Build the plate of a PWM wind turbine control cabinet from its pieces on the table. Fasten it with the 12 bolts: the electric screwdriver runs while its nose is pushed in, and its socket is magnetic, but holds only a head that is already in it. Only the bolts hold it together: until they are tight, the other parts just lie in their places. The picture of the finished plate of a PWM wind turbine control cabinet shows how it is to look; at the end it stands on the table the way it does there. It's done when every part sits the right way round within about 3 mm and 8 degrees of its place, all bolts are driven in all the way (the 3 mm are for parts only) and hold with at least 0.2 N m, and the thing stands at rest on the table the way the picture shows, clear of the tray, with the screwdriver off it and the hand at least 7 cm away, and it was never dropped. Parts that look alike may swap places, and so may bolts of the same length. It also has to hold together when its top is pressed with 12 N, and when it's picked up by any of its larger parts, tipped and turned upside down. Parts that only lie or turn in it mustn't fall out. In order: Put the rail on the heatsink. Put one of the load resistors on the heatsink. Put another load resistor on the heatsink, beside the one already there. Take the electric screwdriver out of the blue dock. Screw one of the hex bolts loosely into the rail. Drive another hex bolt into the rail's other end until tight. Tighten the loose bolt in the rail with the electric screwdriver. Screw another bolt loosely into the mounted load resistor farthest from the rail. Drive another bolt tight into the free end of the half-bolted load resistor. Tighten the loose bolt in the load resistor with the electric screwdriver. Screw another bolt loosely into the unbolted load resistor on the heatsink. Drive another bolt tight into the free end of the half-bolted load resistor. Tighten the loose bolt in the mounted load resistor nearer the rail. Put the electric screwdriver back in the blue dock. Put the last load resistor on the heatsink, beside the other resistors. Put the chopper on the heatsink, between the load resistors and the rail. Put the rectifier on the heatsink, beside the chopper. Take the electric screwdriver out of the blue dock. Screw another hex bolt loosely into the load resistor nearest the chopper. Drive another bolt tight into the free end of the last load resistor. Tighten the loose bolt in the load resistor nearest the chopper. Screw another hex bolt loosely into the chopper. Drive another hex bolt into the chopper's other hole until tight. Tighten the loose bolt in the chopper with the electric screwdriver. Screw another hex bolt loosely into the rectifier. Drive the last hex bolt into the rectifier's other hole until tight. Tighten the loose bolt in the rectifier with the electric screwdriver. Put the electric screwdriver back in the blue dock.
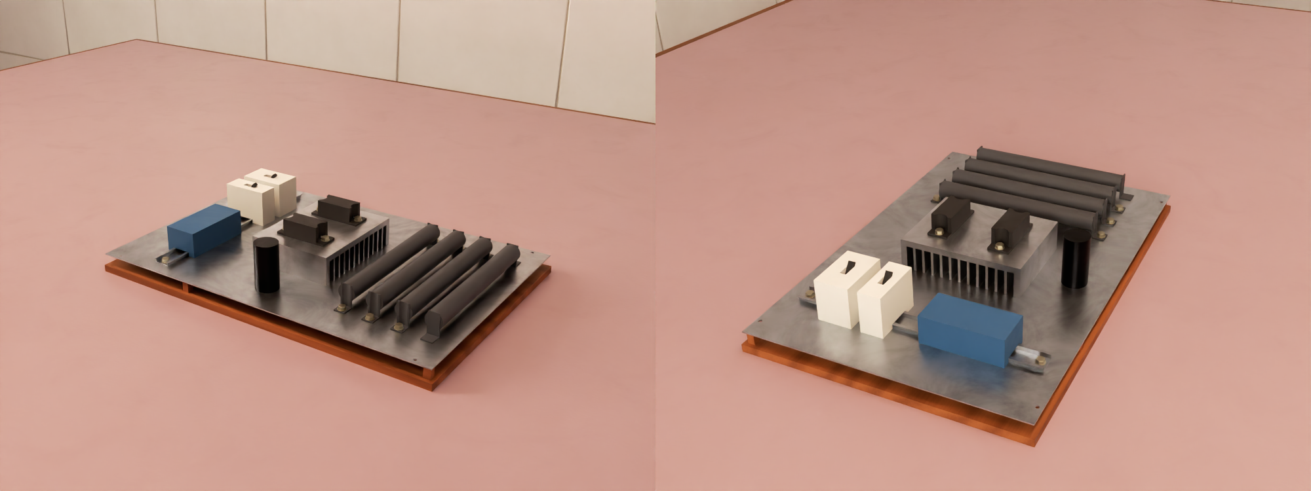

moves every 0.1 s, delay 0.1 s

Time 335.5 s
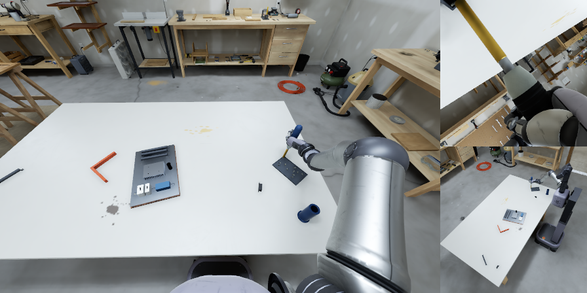C550 R595637381546507589412520544000t514556598i517560604m504531601r490545601e577565294 E500550

R499500499
R499500498
R500500496r500501501
R500500494e506500496
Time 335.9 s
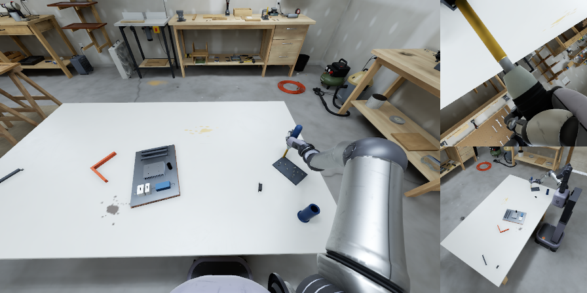C550 R595637382546507589412519544000t514556598i517560604m504531601r490544600e577566294 E500550

R500500490
R499499488500498500500r500501501
R496499491501492500500
R492499495500486500500r500501500
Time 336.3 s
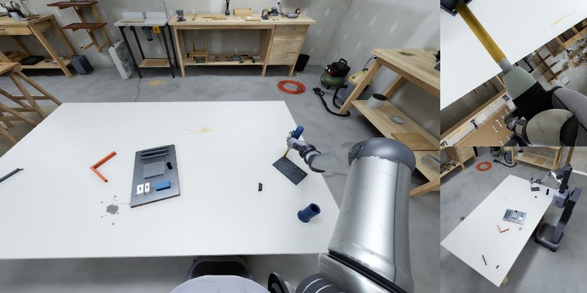C550 R595637379545508589412519543000t514556598i517560604m504531601r490545602e579564293 E500550

R489500499500480500500r500501500
R486500500500476500500
R484500501500474500500r500499499
R485500501500476500500r500498499
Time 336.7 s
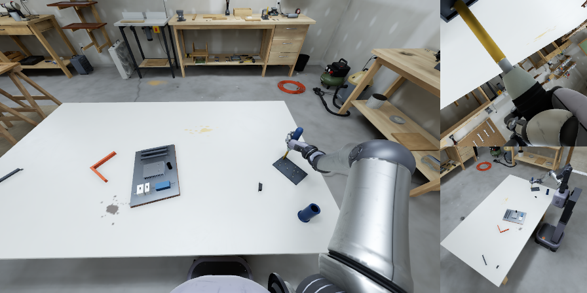C550 R592637379528507596405519527000t514556598i517560604m504531601r490546602e579566293 E500550

R489500503500481500500
R493499505500487500500
R497499508500492500500
R500499509r500501500
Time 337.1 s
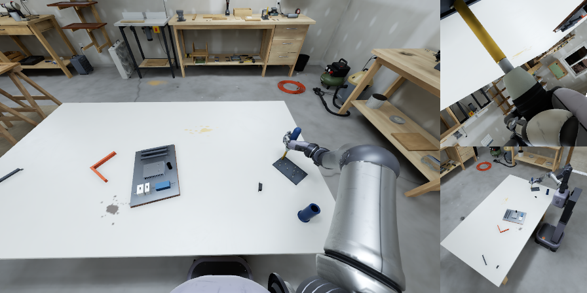C550 R588637380506508600402519505000t514556598i517560604m504531601r490545601e579572295 E500550

R503499508
R505499507
R505499505r501498499
R505499504
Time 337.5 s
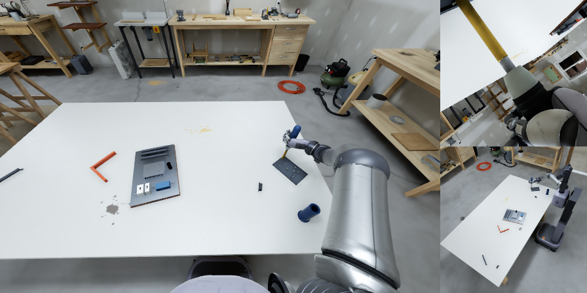C550 R588637383502508600402519501000t514556598i517560604m504531601r490546601e578576295 E500550

R504499503
R503499502
Rr499501501
hold
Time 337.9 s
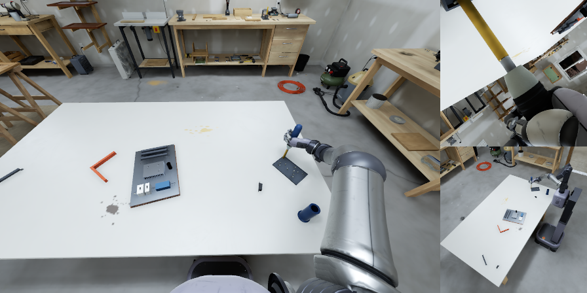C550 R590637384502508600402519501000t514556598i517560604m504531601r490544600e578578295 E500550

hold
hold
hold
hold
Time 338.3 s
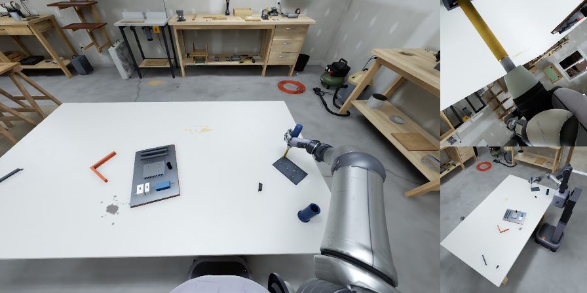C550 R590637384503508600402519501000t514556598i517560604m504531601r489545601e578578295 E500550

hold
Rm500497498
R499498500
hold
R498496500r500501500
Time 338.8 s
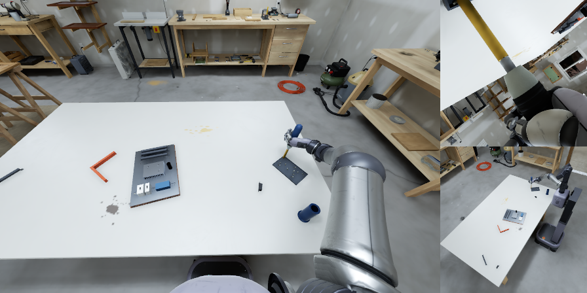C550 R590637384503508600402519501000t514556598i517560604m504532601r489545601e578578295 E500550

R498493499
R497491497501500500500
R497489496m500497499r501498499
R498490495501500500500
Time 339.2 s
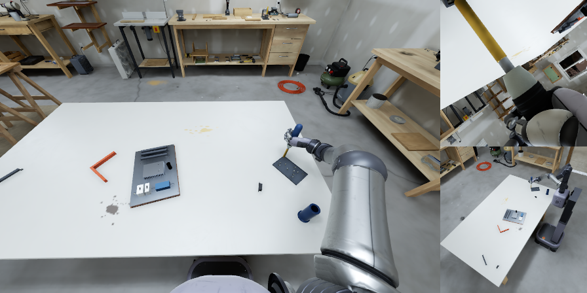C550 R590636384503508600402519501000t514556598i517560604m504532601r489546601e578577295 E500550

Rr500499500
R498496496500498498500m501496497
R496498495499495496500
R493500492498490493500m501495497r500501501
